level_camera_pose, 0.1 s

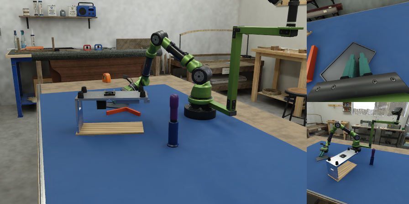R -229 451 1609, -79 48 -37, -42 0 91, 14. Camera 473, 0 27 96, 100 -1 0
R443613652421548463458500591014

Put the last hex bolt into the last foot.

R443613652421549463458500591006
